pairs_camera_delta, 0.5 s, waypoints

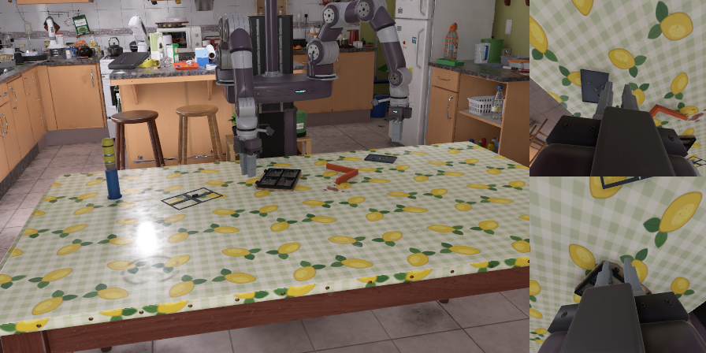R -55 -15 1715, 3 94 33, -66 -23 72, 24. L 493 -145 1874, 3 94 33, -46 30 -83, 20. Base. Camera 602, -3 -94 -33

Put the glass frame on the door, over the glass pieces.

R: position x=+0 y=+0 z=+0 | L: position x=+0 y=+0 z=+0 rotation rx=+0.0 ry=-0.1 rz=+0.1 | base forward=+34 left=-130 turn_left=+0.0
